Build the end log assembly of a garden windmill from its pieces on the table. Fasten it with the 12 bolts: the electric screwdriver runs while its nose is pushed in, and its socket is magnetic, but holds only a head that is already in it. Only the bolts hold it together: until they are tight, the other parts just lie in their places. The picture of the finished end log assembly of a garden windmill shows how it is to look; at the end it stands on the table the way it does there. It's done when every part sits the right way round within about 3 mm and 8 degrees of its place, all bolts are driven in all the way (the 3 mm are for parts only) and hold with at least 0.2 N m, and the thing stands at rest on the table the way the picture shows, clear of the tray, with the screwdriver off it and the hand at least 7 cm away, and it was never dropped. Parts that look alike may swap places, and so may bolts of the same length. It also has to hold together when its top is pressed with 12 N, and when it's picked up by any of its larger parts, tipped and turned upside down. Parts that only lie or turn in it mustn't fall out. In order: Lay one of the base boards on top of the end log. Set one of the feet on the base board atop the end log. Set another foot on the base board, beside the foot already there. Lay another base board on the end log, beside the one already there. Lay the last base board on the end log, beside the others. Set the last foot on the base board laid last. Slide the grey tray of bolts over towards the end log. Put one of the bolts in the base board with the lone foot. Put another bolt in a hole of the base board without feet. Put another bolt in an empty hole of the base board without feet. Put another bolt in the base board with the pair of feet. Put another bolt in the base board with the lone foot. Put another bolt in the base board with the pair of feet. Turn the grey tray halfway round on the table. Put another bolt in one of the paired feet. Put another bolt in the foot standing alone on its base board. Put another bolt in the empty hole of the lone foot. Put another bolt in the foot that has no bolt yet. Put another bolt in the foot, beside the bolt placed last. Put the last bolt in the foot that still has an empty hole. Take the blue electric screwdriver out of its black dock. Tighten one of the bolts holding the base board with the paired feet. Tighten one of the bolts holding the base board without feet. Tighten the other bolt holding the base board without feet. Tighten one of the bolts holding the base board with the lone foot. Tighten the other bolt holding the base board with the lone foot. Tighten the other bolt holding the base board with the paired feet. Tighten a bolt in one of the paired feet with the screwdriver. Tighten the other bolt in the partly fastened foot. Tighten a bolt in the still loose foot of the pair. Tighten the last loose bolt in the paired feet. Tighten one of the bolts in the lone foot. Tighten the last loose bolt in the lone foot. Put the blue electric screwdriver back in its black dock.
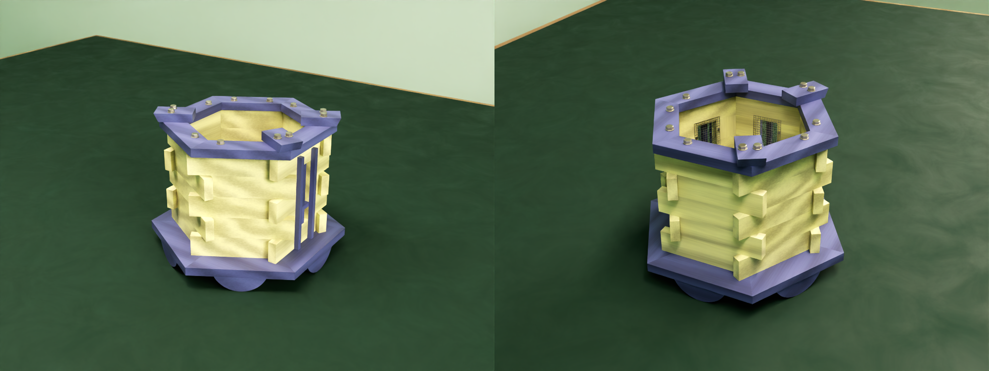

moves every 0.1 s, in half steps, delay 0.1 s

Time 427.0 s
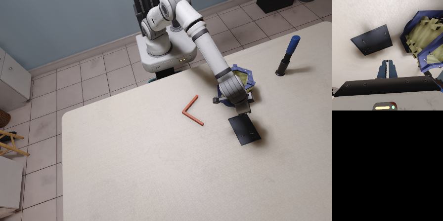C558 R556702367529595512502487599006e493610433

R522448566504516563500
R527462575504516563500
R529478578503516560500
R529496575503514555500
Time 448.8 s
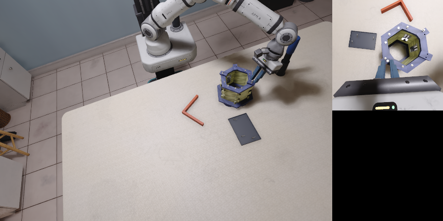C558 R569699396462591483456498590012e517613454

hold
hold
hold
hold
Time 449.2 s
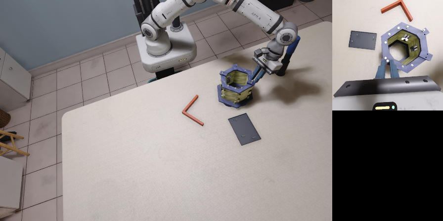C558 R569699396462591483456498590012e517613454

hold
hold
hold
hold
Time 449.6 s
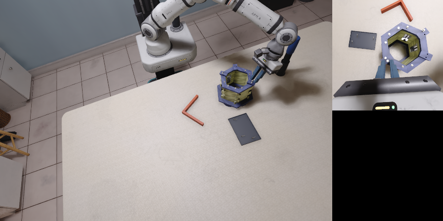C558 R569699396462591483456498590012e517613454

hold
hold
hold
hold
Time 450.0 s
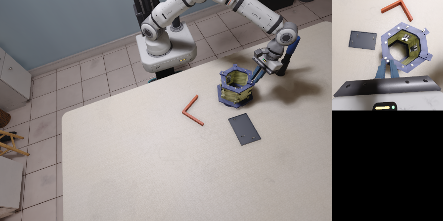C558 R569699396462591483456498590012e517613454

hold
hold
hold
hold
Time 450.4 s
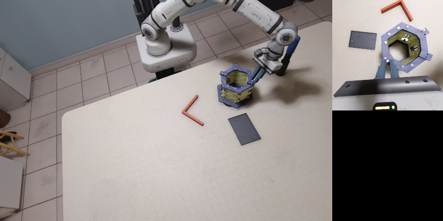C558 R569699396462591483456498590012e517613454

hold
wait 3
R499496502
R500492500
R499486497501500498500
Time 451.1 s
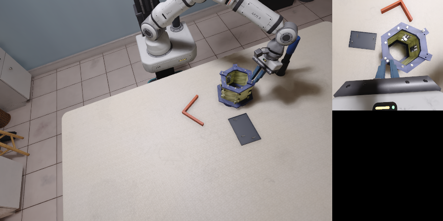C558 R569698396462591483456498590012e516613454

R496484491502500496500
R489480478504502488500
R485482463508504480500
R477486445511506470500
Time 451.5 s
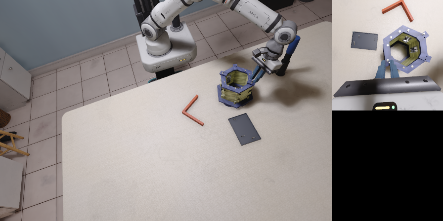C558 R566694392470594487457499590012e512610452

R472492432513506462500
R468500423515506454500
R467512420517508450500
R468524423518510448500
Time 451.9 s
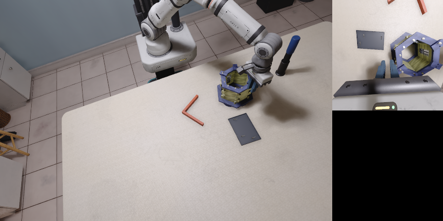C558 R560695376501600498462502592012e499606443

R471536429518508448500
R474550433518508448500
R477564436518508448500
R478572437518508448500
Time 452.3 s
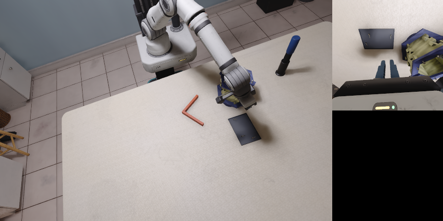C558 R554706361538592510468503595012e489612430

R479572440518508448500
R480572443517510450500
R480570447516508452500
R483560455513506457500
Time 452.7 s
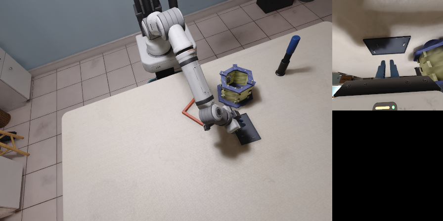C558 R549721348569571517475501597012e482628413

R485546463511506465500
R490530475507504477500
R494518486506502485500
R498508495
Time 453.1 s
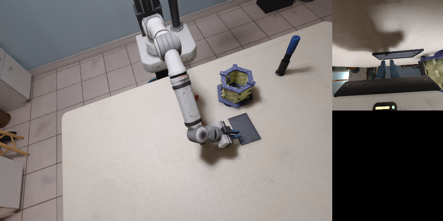C558 R547729342581555519478500597012e478641405

hold
hold
hold
hold
hold
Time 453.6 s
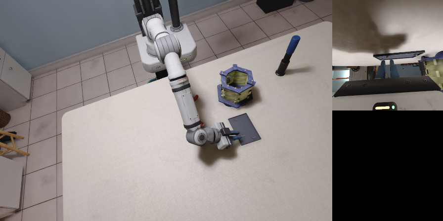C558 R547730342582554519478499597012e478642405

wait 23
R502500501
R506502501
R510504503500498500500
R516508504500494500500
R520512506500492500500
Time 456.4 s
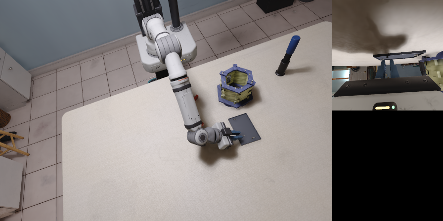C558 R548730342582554520477499597012e479644404

R520514506500494500500
R515512506500496500500
R507510504
R502506501
